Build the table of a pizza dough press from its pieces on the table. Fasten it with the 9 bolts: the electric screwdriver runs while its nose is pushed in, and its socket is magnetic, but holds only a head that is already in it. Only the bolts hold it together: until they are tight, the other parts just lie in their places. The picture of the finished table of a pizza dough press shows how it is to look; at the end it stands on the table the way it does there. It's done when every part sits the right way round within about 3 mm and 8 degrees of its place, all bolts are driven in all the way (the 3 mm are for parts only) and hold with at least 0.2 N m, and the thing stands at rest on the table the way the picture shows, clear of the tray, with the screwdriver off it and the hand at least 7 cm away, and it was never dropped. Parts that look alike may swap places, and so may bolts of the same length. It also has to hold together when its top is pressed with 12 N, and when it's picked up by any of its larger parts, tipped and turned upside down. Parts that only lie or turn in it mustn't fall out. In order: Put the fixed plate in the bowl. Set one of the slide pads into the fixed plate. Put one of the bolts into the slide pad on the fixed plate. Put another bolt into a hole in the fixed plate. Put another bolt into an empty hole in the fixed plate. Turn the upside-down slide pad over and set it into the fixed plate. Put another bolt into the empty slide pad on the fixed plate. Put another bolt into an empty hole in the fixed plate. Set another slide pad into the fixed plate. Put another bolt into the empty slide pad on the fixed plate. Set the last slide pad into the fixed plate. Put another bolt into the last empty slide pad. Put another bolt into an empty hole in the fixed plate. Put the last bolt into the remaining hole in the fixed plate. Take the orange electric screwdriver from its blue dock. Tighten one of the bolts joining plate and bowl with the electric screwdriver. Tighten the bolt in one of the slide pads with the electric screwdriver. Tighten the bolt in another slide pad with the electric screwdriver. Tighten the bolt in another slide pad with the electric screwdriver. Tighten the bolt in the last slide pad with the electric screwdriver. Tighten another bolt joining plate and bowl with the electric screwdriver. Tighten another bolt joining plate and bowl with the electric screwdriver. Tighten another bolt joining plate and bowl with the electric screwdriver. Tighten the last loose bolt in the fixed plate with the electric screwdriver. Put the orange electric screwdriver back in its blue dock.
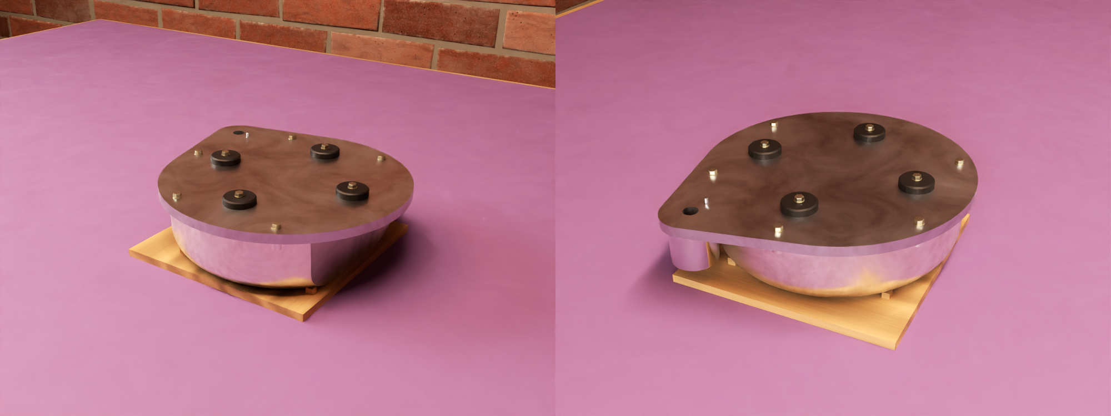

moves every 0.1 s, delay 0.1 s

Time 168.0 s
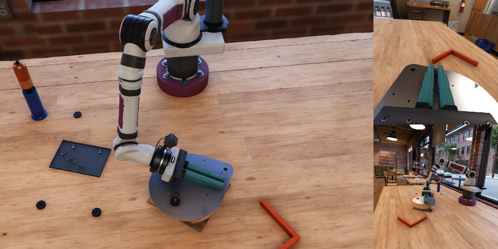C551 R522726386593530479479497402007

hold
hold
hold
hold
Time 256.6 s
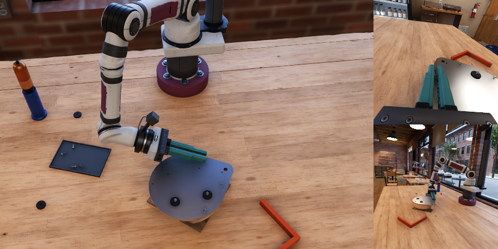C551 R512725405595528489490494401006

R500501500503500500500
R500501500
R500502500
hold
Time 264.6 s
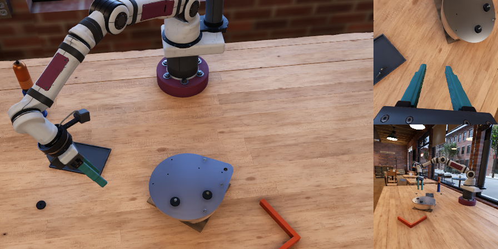C551 R441722385538593498557476421040

R451512492493492520500
R450515493493492521500
R449517494493492521500
R453520494493492521500
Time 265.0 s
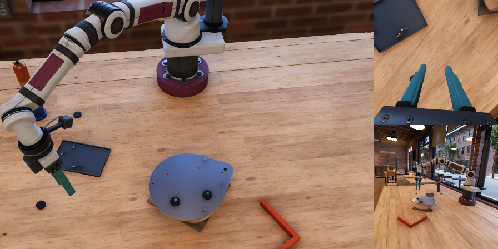C551 R421727382511599492571486431040

R460522495494493519500
R473520497496495514500
R484516499497497509500
R492509499
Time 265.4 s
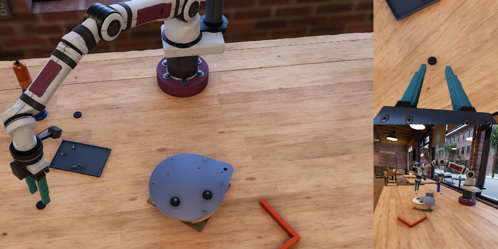C551 R406735380490598485578498438040

hold
R500501500500500501500
hold
hold
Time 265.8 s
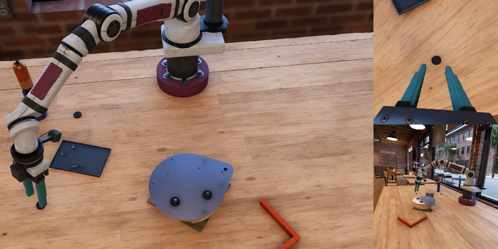C551 R405737380487598484579500438040

hold
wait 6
R500500500500500500496
R499504499
R499509498
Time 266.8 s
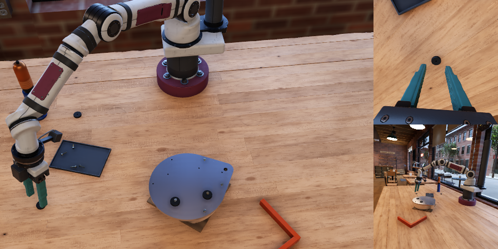C551 R405737380487598484579500438036

R499512498
R499512498
R500510499
R500508500
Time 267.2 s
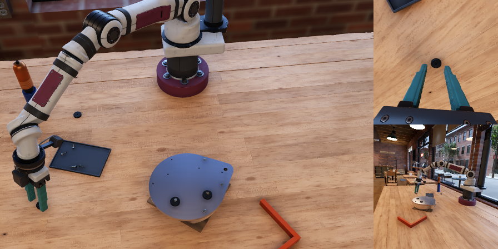C551 R405742379487598484579500438036

R500505500
R499503500
R500502500
hold
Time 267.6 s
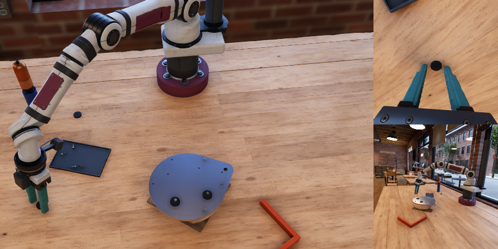C551 R404744379487598484579500438036

hold
R500500500500500500464
hold
hold
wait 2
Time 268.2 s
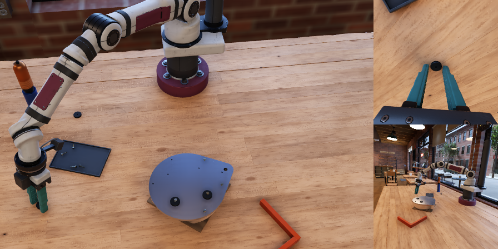C551 R404744379487598484579500438023

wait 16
R500499500
R501495500
R502488501
R506478501500498500500
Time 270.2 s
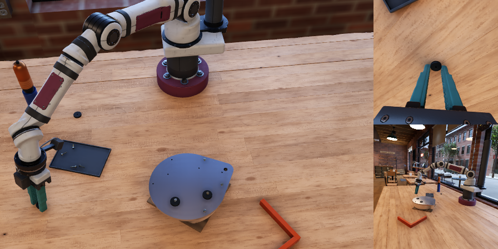C551 R405742379487598484579500438023

R511469500500497500500
R522463502501494500500
R532463504501492500500
R540469505501490499500
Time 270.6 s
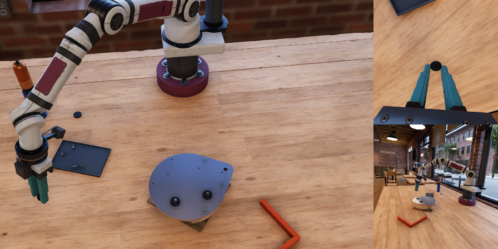C551 R411729380487598483583501444023

R545477505501490499500
R550486505501490499500
R554492506501489499500
R556497507501489499500
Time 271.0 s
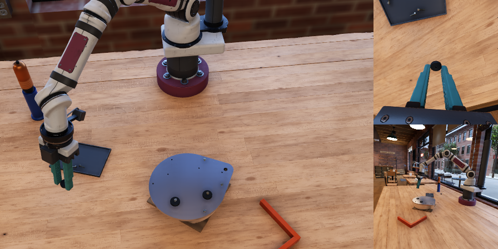C551 R431720382489598481590501456023

R556500509501489499500
R553501509501489499500
R550500508501489499500
R551500508501489499500
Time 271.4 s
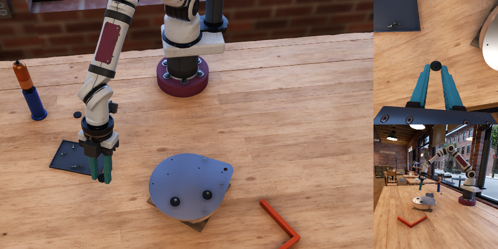C551 R453720385492598480595502470023

R553500509500489499500
R555501510500489498500
R556501511501489498500
R554502511501489499500
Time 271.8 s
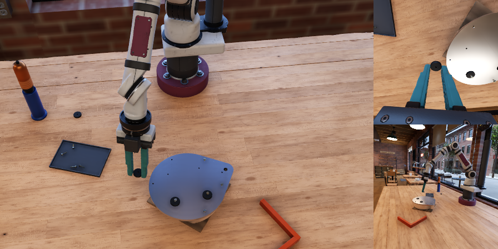C551 R475720389496598479599501485023

R551502511500489499500
R551504513500488499500
R551505514501488499500
R543509513501489498500
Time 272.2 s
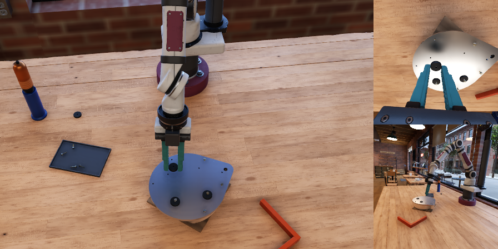C551 R496721394498598479600502501023

R531513510500491498500
R518513506500495499500
R508510503
R503506501500499499500
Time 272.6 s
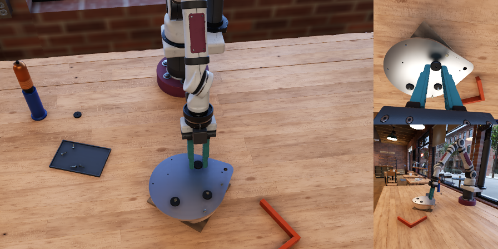C551 R507725398501598479599501511023

R501502500
hold
hold
hold
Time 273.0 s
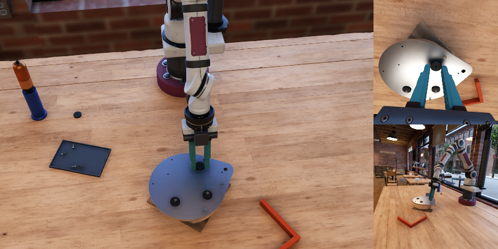C551 R508727398502598479599500512023

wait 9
R499501500
R498501499
R499502499
R500503499
R500503500
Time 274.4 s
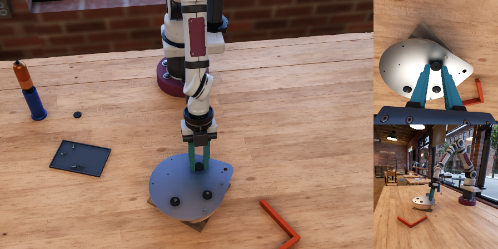C551 R508728397502598479599500512023

R500502500
hold
R500501500500500500515
R500500500500500500509
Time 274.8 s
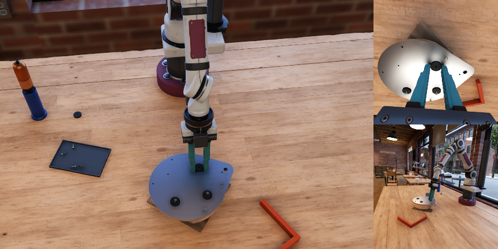C551 R508728397502598479599500512023

R500500500
hold
hold
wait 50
R500498500
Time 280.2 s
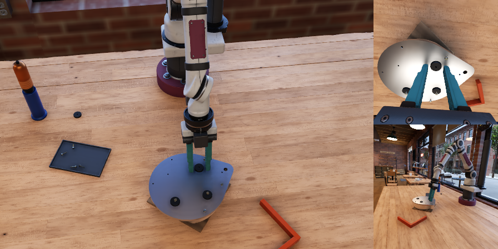C551 R508728397502598479599500512032

R499495500
R496490501501505500500
R490486501501513499500
R482486502502522498482
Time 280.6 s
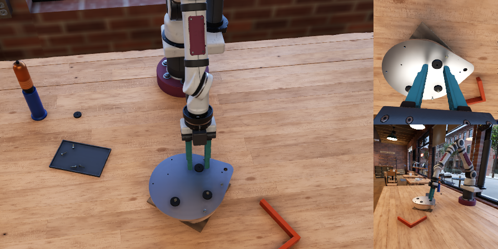C551 R506725398501598480600500504032

R473490504504530497500
R465493506504536497500
R460495508504540497500
R457497508504541497500
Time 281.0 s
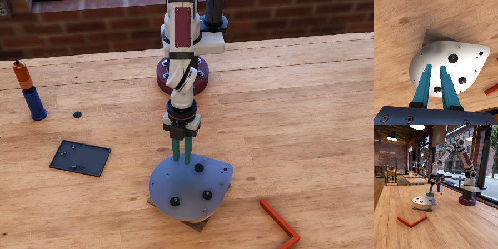C551 R492721400498599485590495456014

R456498508503540498500
R455499509503540499500
R452499511503541499500
R452500513503542499500
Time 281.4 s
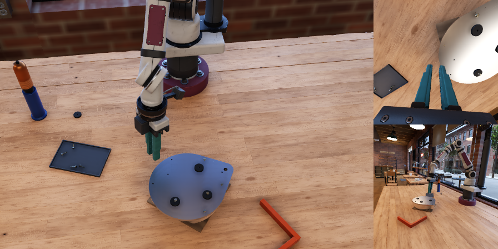C551 R473720404495600492549495413014

R455500514503540500500
R455500515503540500500
R453500516503541501500
R453501516503541501500
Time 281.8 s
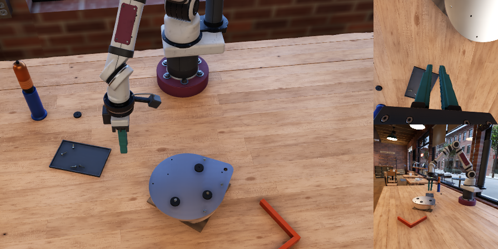C551 R457720409495600498500498400014

R456501515503540501500
R457503515503540502500
R457508516503541503500
R458514517503542503500
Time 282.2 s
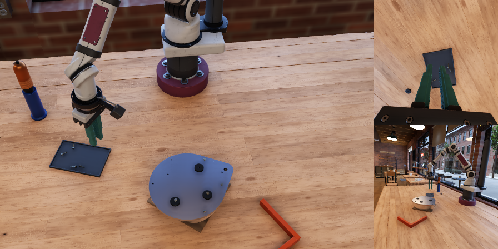C551 R439721415495600506444502417014

R461519516503540503500
R467525514503537504500
R473532512503534504500
R480532509502526503500
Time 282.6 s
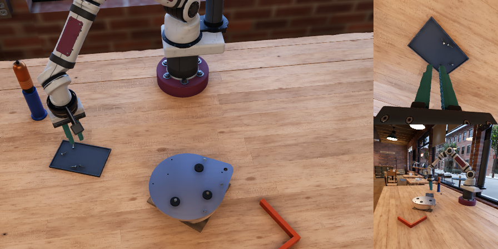C551 R422732422498599514406503466014

R488525505501515502500
R495515502500507502500
hold
R500502500
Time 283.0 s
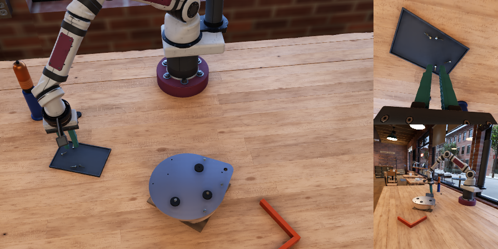C551 R419739424498599515402501480014

hold
hold
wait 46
R499501500500500500496
R499504501
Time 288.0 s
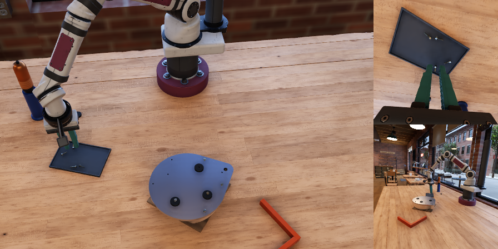C551 R419739423498599515402501480014

R499506502
R500507502500500500507
R501506501
R501506500
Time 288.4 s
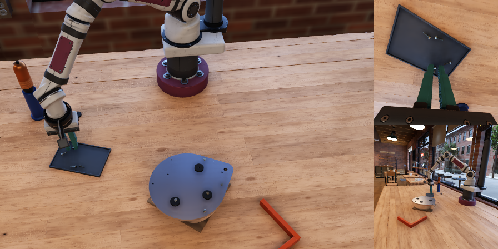C551 R419742424498599515402501480010

R500505499
R500504499
R500503500
hold
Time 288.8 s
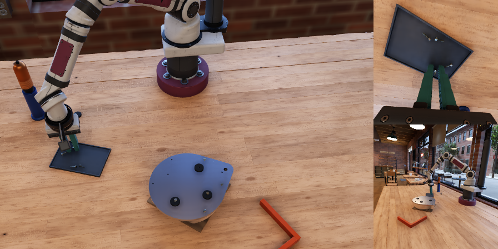C551 R419743424498599515402501480010

R500501500
R500501500500500500497
hold
hold
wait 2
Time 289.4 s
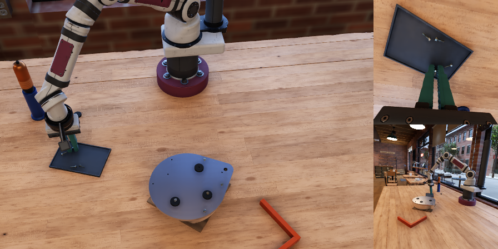C551 R419743424498599515402501480007

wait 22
R501496500
R501490500500499499500
R504478498501498497500
R508467496501496495500
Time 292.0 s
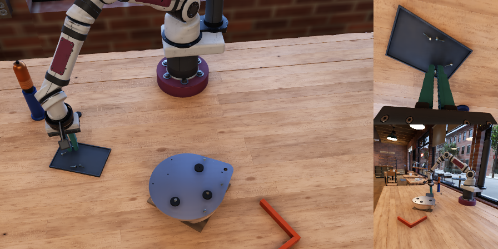C551 R419740424499599515402502479007

R515461493501493491500
R521462489501489486500
R530466485500486482500
R539472482499484478500
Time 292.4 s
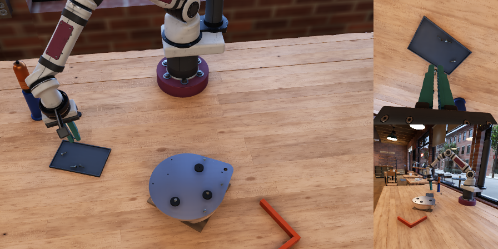C551 R426725420511598516407516467007

R546480481497483476500
R550488481495483475500
R550494482493484475500
R548498483491485476500
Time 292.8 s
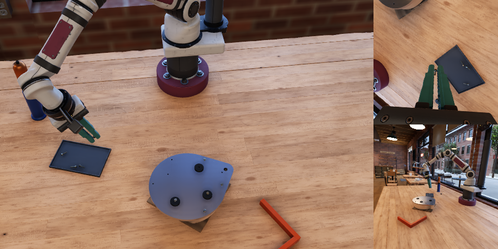C551 R445717412538591517427541445007

R548499484489487477500
R549499486487488477500
R551498487485489477500
R553499487482489477500
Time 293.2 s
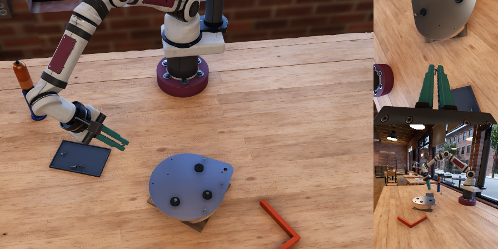C551 R465716406562577513454549426007

R554499488480491477500
R555500488478492477500
R553501490476494478500
R550503492475497480500
